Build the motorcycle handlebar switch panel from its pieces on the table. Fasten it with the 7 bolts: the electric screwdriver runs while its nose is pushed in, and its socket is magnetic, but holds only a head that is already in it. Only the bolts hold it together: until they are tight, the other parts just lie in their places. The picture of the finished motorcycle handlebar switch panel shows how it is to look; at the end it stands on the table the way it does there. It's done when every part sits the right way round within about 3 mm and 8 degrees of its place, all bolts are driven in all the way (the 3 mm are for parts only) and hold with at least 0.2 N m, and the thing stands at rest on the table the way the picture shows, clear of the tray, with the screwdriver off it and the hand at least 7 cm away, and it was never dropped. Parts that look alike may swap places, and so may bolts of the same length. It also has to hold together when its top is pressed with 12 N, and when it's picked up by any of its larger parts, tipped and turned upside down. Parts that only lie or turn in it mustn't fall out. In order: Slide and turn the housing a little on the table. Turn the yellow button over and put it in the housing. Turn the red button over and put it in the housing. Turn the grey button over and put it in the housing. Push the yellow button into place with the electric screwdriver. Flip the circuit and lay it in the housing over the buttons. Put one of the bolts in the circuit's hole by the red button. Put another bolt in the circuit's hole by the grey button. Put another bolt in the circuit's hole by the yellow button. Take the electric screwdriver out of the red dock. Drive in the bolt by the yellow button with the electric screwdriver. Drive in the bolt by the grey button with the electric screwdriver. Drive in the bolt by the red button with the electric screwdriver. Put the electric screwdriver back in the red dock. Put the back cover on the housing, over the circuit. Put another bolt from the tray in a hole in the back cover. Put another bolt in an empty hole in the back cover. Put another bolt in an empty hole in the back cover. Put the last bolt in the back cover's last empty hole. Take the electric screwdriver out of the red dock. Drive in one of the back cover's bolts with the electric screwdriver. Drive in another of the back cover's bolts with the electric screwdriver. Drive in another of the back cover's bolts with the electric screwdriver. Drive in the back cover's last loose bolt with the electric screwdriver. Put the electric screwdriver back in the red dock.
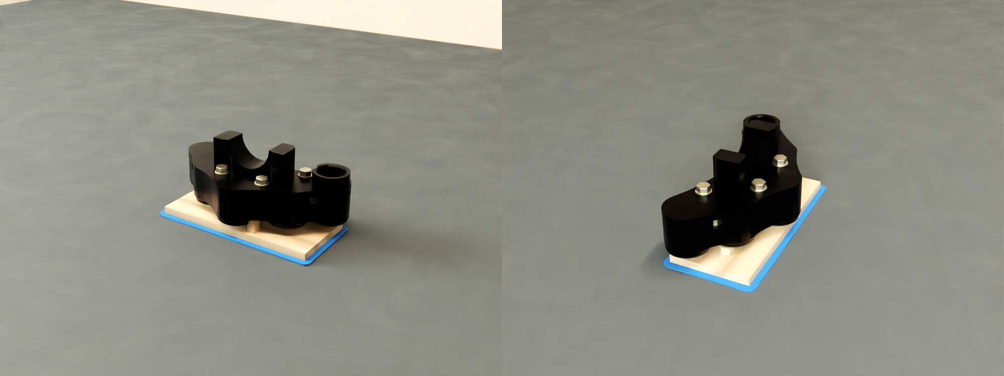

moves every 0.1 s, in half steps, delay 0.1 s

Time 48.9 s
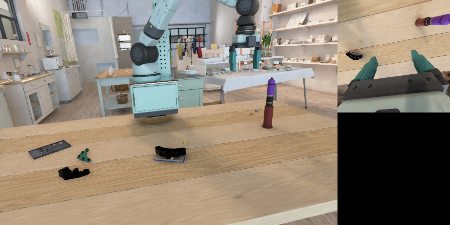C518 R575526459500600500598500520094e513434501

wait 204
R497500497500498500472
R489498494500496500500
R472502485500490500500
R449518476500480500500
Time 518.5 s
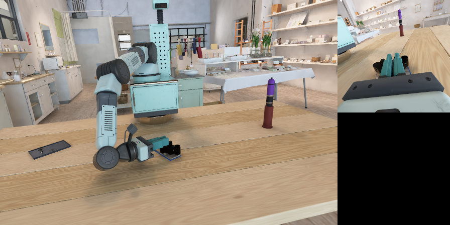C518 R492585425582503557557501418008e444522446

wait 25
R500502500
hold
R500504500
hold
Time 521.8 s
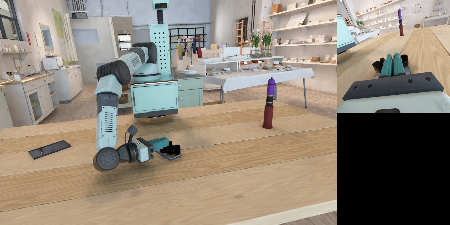C518 R492586425582503557557500418008e444523446

R498504501
hold
R500502500
hold
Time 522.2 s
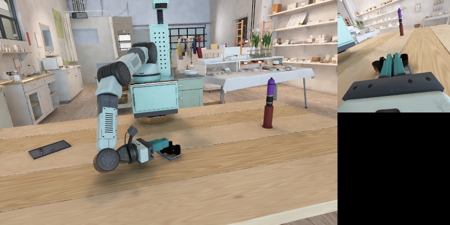C518 R492587425582503557557501418008e444524446

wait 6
R500502500
hold
R500502500
R500502500
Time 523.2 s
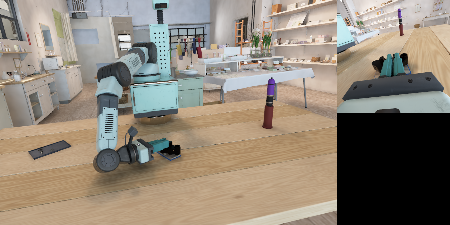C518 R492587425582503557557501418008e444524446

hold
R499502498
R499504498
hold
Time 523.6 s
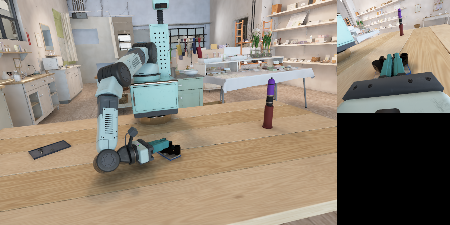C518 R492587425582503557557501418008e444525447

R502502499
hold
hold
hold
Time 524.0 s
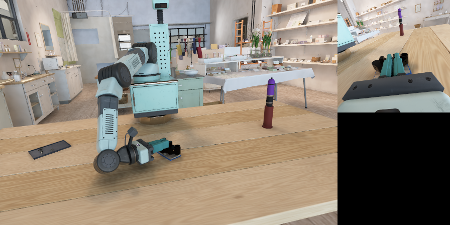C518 R492587425582503557557501418008e444525447

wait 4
Re492500501
hold
R500502500498500501505
hold
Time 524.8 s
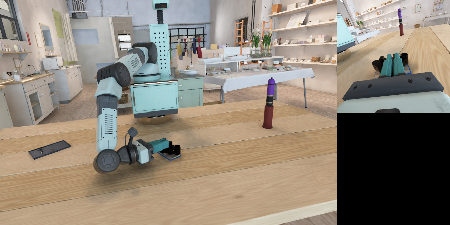C518 R492587425582503557557501418008e443525447

hold
hold
R499498498
R496490495
R491484493
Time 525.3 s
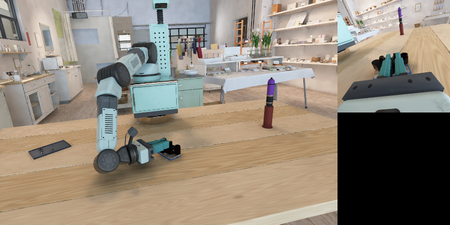C518 R491587425582504557557500418013e443524447

R482484488
R479488485
R482490488
R488492492
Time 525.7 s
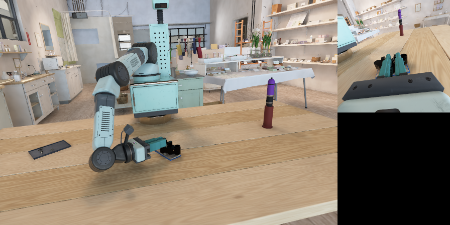C518 R488584422582504557557500418013e442524447

hold
hold
hold
hold
hold
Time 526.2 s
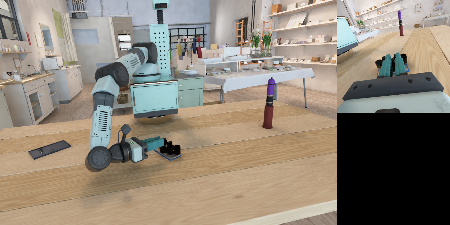C518 R487583422582504557557500418013e442524447

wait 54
R498498501500502500503
R492492501499504503500
R481484501496510506500
R460484503493522514500
R436488507488534522500
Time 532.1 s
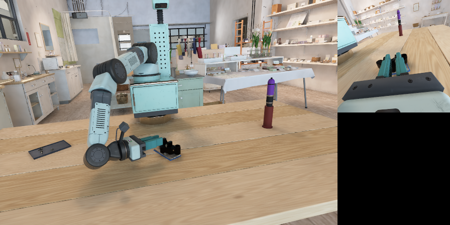C518 R483581422586509550550501413016e436515447

R412494508487544531500
R401498511487550536500
R393500514490552539500
R392498517493552542500
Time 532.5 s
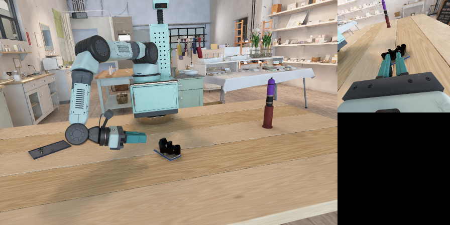C518 R467580424593530521522501403016e419490455

R393498518498552542500
R391500519500552541500
R388504518503552540500
R390506515509550537500
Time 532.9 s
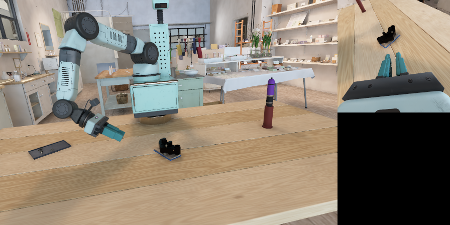C518 R444580428581557487484501401016e412471468

R390508517513550538500
R385510521515552537500
R384510524519552535500
R388508523523550534500
